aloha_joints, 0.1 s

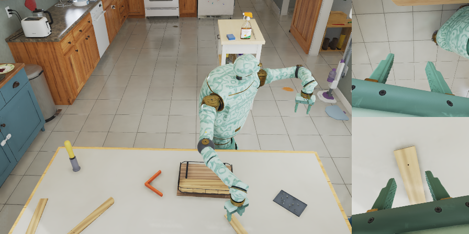R joints 88 54 -73 46 113 -105 39, 584 -555 53, 0 0 -100, 26 97 0, 57. L joints 98 68 -71 124 142 -128 -138, 429 301 182, 0 0 -100, -87 -49 -1, 62. Torso joints 213. Base. Camera 1038 -1284 1305, -61 51 -60, 66 75 -4
[1.715, 1.182, -1.240, 2.172, 2.471, -2.241, -2.408, 0.57, 1.538, 0.951, -1.271, 0.803, 1.981, -1.832, 0.674, 0.52, 0.213, 0.000, 0.000, 0.000]

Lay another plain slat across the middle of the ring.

[1.715, 1.182, -1.241, 2.171, 2.471, -2.242, -2.407, 0.57, 1.521, 0.939, -1.268, 0.783, 1.968, -1.805, 0.652, 0.52, 0.213, 0.000, 0.000, 0.000]
